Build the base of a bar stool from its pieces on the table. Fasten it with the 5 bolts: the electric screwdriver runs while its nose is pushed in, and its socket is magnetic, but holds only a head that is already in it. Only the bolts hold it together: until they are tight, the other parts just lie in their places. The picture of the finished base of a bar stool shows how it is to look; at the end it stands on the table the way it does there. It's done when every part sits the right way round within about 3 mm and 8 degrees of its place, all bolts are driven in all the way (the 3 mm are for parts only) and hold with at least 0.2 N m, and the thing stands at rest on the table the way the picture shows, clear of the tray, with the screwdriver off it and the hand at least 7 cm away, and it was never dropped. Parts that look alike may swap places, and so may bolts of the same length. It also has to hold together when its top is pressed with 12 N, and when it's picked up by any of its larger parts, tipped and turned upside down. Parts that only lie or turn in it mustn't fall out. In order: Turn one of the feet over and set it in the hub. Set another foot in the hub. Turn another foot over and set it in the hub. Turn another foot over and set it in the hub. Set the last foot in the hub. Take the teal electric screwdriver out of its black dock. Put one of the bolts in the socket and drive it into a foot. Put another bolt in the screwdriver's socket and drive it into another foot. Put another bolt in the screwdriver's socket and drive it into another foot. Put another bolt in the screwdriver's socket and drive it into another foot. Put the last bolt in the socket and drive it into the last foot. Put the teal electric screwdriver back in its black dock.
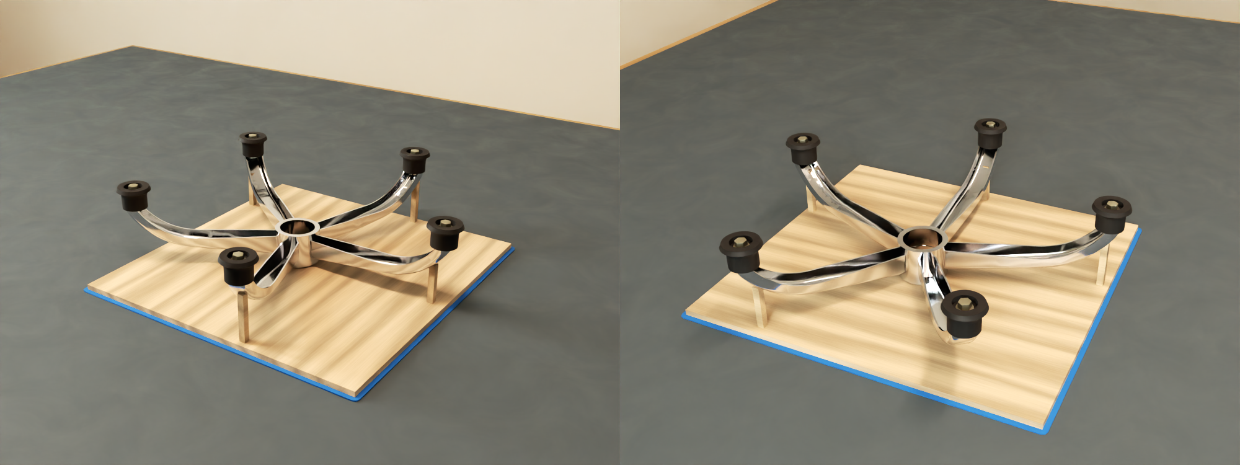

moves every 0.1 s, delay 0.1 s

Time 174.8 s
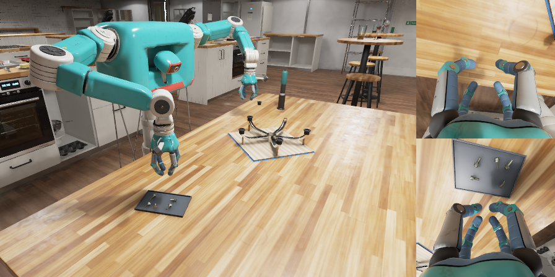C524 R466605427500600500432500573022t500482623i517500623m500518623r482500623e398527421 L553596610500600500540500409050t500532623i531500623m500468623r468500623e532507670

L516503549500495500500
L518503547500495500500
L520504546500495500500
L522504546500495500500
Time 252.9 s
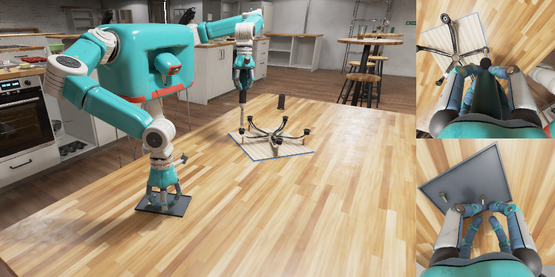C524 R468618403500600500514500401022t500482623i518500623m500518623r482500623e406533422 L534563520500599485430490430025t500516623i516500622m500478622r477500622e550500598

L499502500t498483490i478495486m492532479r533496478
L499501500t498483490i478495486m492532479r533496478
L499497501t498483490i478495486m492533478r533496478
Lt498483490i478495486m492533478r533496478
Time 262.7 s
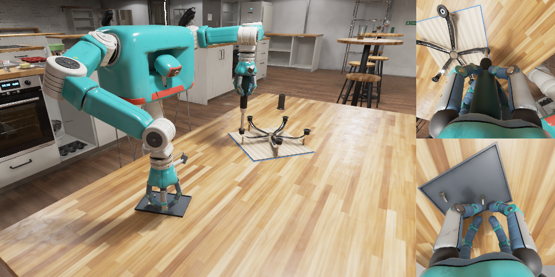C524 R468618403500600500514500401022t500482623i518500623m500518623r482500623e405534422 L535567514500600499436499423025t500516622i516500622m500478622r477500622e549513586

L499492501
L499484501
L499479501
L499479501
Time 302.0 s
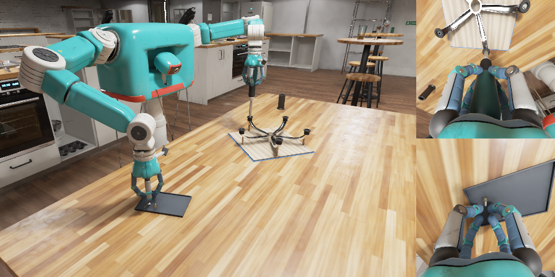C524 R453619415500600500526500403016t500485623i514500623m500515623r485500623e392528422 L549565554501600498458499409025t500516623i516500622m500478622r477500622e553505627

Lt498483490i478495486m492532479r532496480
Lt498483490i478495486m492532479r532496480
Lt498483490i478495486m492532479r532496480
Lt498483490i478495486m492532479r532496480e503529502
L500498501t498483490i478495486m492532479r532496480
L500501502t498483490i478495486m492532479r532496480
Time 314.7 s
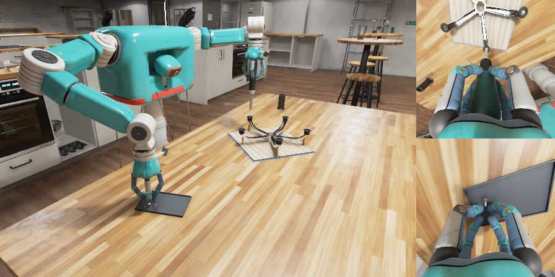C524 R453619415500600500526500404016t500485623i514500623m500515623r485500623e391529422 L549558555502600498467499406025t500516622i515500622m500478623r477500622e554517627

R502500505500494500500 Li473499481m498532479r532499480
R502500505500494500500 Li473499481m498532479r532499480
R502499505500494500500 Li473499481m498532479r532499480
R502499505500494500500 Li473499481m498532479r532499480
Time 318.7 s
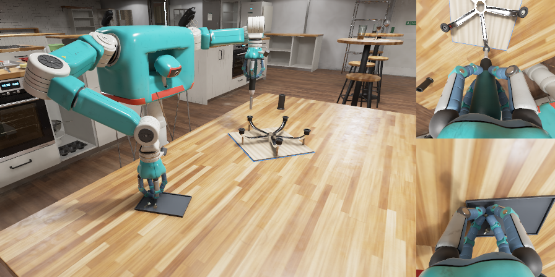C524 R456623421500600500548500412007t500490623i510500623m500511623r490500623e394532422 L549558555502600498467499406025t500516622i515500622m500478623r477500622e554517627

Li473498482m497533479r532498480
Lt499481488i473498482m497533478r532498479
Lt499481488i473498482m497533478r532498479
Li473498482m497533478r532498479
Li473498482m497533479r532498480
Li473498482m497533479r532498480
Li473498482m497533478r532498479
Li473498482m497533478r532498479
Li473498482m497533478r532498479
Li473498482m497533478r532498479
Li474498482m497533478r532498479
Li474498482m497533478r532498479
Li474498482m497533478r532498479
Li474498482m497533478r532498479
Li474498482m497533478r532498479
Li474498482m497533478r532498479
Li474498482m497533478r532498479
Li474498482m497533478r532498479
Li474498482m497533478r532498479
Lt499481489i474498482m497533478r532498479
Lt499481489i474498482m497533478r532498479
Lt499481489i474498482m497533478r532498479
Li474498482m497533478r532498479
Lt499481489i474498483m497533478r532498480
Lt499481489i474498483m497533478r532498480
Lt499481489i474498482m497533478r532498479
Lt499481489i474498483m497533478r532498479
Lt499481489i474498482m497533478r532498479
Lt499481489i474498483m497533478r532498480
Lt499481489i474498483m497533478r532498480
Lt499481489i474498483m497533478r532498479
R500498501 Lt499481489i474498483m497533478r532498479
R501495502 L496497499499501500500t499481489i474498483m497533478r532498479
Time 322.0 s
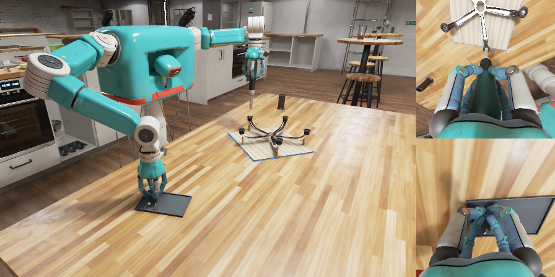C524 R456623421500600500548500412007t500490623i510500623m500511623r489500623e394532422 L549558555502600498467499406025t500516622i515500622m500478622r477500622e554517627

R503491504 L493497496497503500500t499481489i474498483m497533478r532498480
R507486510 L487501490494507500500t499481489i474498483m497533478r532498480
R512484517 L480508485491510500500t499481489i474498483m497533478r532498479
R519486525 L475520481486514500500t499481489i474498483m497533478r532498479
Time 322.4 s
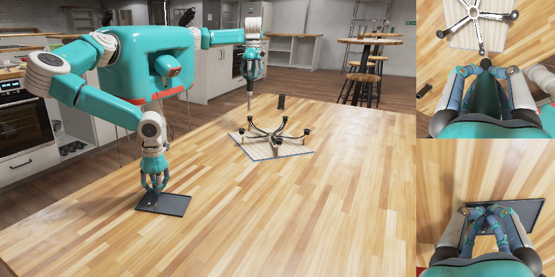C524 R458619424500600500548500412007t500490623i510500623m500511623r489500623e394531421 L545559552501600491460493409025t500516622i515500622m500478622r477500622e554518627

R524488531 L472530479483517501500t499481489i474498483m497533478r532498479
R527492536500501500500 L471535478480518502500t499481489i474498483m497533478r532498479
R527496538500502500500 L470536477478518502500t499481489i474498483m497533478r532498479
R527499539 L471535478476517502500t499481489i474498483m497533478r532498479
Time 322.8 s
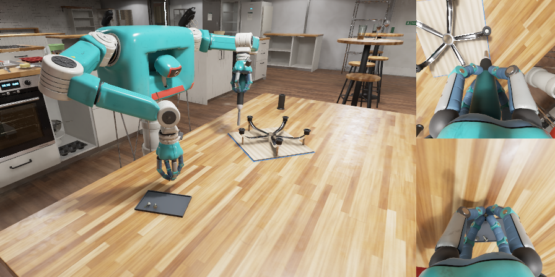C524 R469616438500600500547500412007t500490623i510500623m500511623r489500623e403533422 L533573541494594465439469427025t500516622i515500622m500478622r477500622e553530629

R527500539499501500500 L472534479475517503500t499481489i474498483m497533478r533498479
R526503538 L474534480473515504500t499482489i474498483m497533478r533498479
R525505536500501500500 L476535480471513505500t499482489i474498483m497533478r533498479
R521507531 L475535478469510504500t499482489i474498483m497533478r532498479
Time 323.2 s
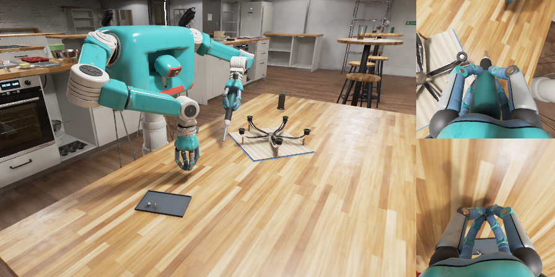C524 R481617455499600499546500411007t500490623i510500623m500511623r490500623e418539425 L521589531478573436428444460025t500516622i515500622m500478622r477500622e547550635

R517509524500501500500 L475533477469507503500t499482489i474498483m497533478r532498479
R510507514 L481525482476504502500t499482489i474498483m497533478r533498479
R504504506 L487517486484501501500t499482489i474498483m497533478r533498479
R501503503 L490513487487500501500t499482489i475498483m497533478r532498479
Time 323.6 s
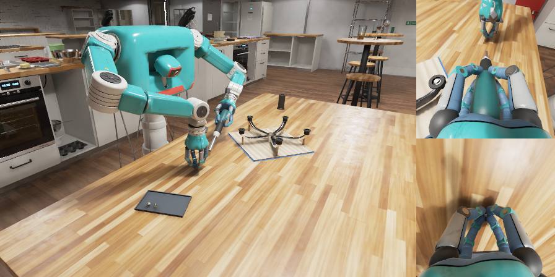C524 R488621463499600499545500411007t500490623i510500623m500511623r490500623e428544430 L512602521469543415428431492025t500516622i515500622m500478622r477500622e537568638

R501503503 L489512488488500501500t499482489i475498483m497533478r532498479
R501502502 L490513487488500500500t499482489i475497483m497533478r532498479e485521491
R500502501 L487517482488499500500t499482489i475497483m497533478r533498479
L486517481490499500500t499482489i475497483m497533478r533498479
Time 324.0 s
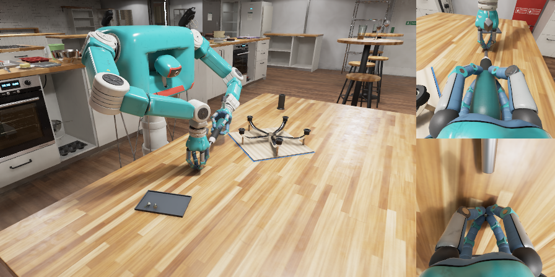C524 R488623464499600499545500411007t500490623i510500623m500511623r490500623e429546431 L507608515468526409429430505025t500516622i515500622m500478622r477500622e532575634

R499499501 L490511486494499499500t499482489i475497483m497533478r532498479
Rt500502499i497500499m500496499r503500499 L495505492t499482489i475497483m497533477r532498479
Rt500501500i499500500m500499500r501500500 Lt499482489i475497483m497533478r532498479
Rt500499500i501500500m500501500r499500500 Lt499482489i475497483m497533478r533498479
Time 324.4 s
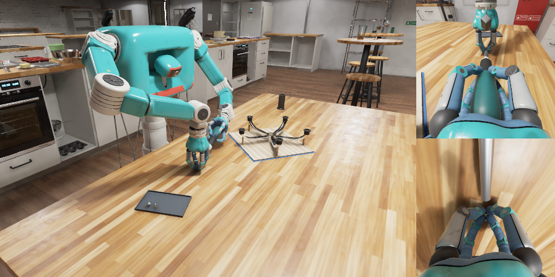C524 R488624464499600499545500411007t500490623i510500623m500511623r489500623e429546431 L503613509469519407428431509025t500516622i515500622m500478622r477500622e518589630

Rt500497500i502500500m500502500r497500500 Lt499482489i475497483m497533478r532498479
Rt500496499i504500499m500504499r496500499 Lt499482489i475497483m497533478r532498479
Rt500493500i507500500m500507500r493500500 Lt499482490i475497484m497533478r532498479
Rt500492500i509500500m500508500r493500500 Lt499482490i475497484m497533478r532498479
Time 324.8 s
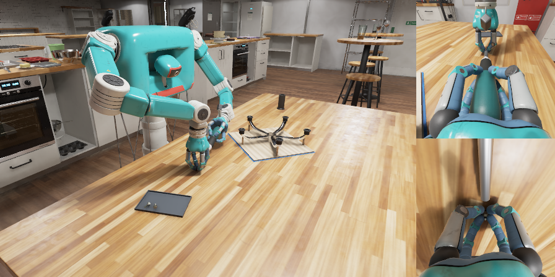C524 R488624464499600500545500411013t500487623i512500623m500513623r487500622e429546431 L503613509469520407428431509025t500516622i515500622m500478622r477500622e518589630

Lt499482490i475497484m497533478r532498479
Rr496500500 Li475497484m497533478r532497479
Lt499482489i475497484m497533478r532497479
Lt499482489i475497484m497533478r532497479
Lt499482489i475497484m497533478r532497479
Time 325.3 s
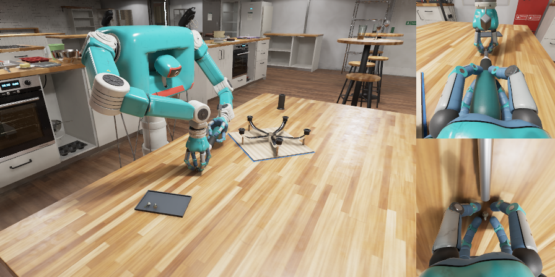C524 R488624464499600500545500411027t500480623i521500623m500520623r480500623e429546431 L503613509469520407428431509025t500516622i515500622m500478622r477500622e519589630

R499498499 Li475497484m497533478r533497479
R498497496 Lt499482490i475497484m497533478r533497479
R497497494 L499498499t499482489i475497484m497533478r532497479
R497498493 L498499496t499482489i475497484m497533478r532497479
R497498493 L498499494t499482489i475497484m497533478r532497479
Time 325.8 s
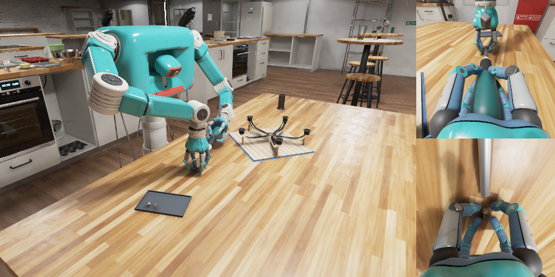C524 R488623463499600499545500411027t500480623i521500623m500520623r479500623e428546430 L503613509469520407428431509025t500516622i515500622m500478622r477500622e519589630

R497498493 L498499494t499482490i475497484m497533478r533497479
R498498495 L497499494t499482490i475497484m497533478r533497479
L496500494t499482490i475497484m497533478r532497479
L497500494t499482489i475497484m497533478r532497479
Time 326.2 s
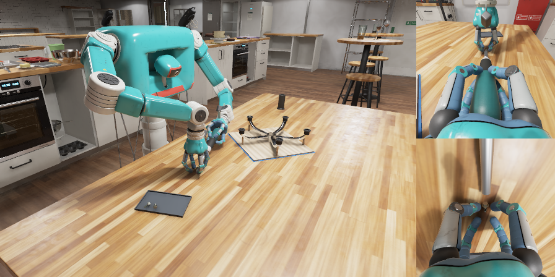C524 R487623460499600500545500411027t500480623i521500623m500520623r479500623e426545429 L503614506469520407428431509025t500516622i515500622m500478622r477500622e518589627

Lt499482489i475497484m497533478r532497479
Lt499482489i475497484m497533478r533497479
Lt499482489i475497484m497533478r533497479
Lt499482489i475497484m497533478r532497479
Lt499482490i475497484m496533478r532497479
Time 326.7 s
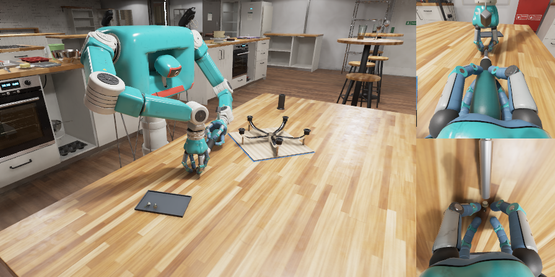C524 R487623459499600500545500411027t500480623i521500623m500520623r479500623e426545429 L502615504469520407428431509025t500516622i515500622m500478622r477500622e518590625

Lt499482490i475497485m496533478r532497479
L499499500t499482490i476497485m496533478r533497479
L499500500t499482489i476497484m496533478r532497479
L499501501t499482489i475497484m496533478r532497479
L499502502t499482489i476497484m496533478r532497479
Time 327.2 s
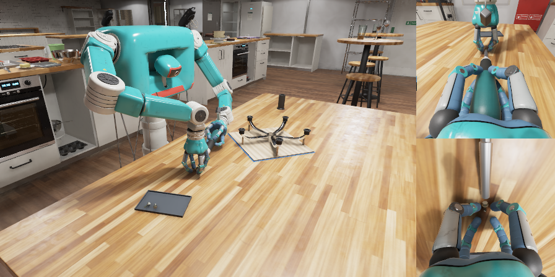C524 R487623460499600500545500411027t500480623i521500623m500520623r479500623e426545429 L502615504469520407428431509025t500516623i515500622m500478622r477500622e517590625

L499502502t499482490i476497484m496533478r532497479
R499498500 L499502501t499482489i476497484m496533477r533497478
L500503501t499482489i476497484m496533477r533497478
L499497500500500500500t499482489i476497484m496533477r533497478
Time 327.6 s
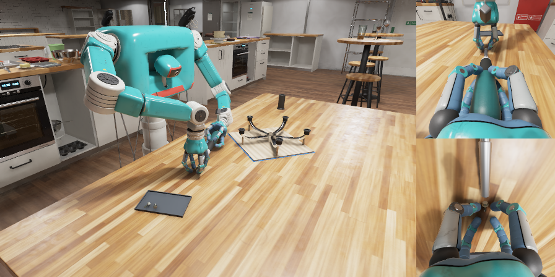C524 R487623459499600499545500411027t500480623i521500623m500520623r479500623e426545429 L502617505469519407428431509025t500516623i515500622m500478622r477500622e515592625

R500499501 Lt499482489i476497484m496533477r533497478
L500497500t499482489i476497484m496533477r532497479
Lt499482489i476497484m496533477r532497479
R499498500 Lt499482490i476497485m496533478r532497479
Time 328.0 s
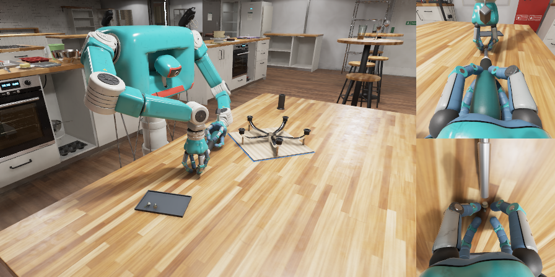C524 R487624460499600499545500411027t500480623i521500623m500520623r479500623e427545429 L502616504469519407428431509025t500516622i515500622m500478622r477500622e515592625

Lt499482490i476497485m496533478r532497479
Lt499482490i476497485m496533478r533497479
Lt499482490i476497485m496533478r533497479
Lt499482490i476497485m496533478r532497479
Lt499482490i476497485m496533478r532497479
Lt499482490i476497485m496533478r532497479
Lt499482490i476497485m496533478r532497479
Lt499482490i476497485m496533478r532497479
Lt499482490i476497485m496533478r532497479
Lt499482490i476497485m496533478r532497479
Lt499482490i476497485m496533478r532497479
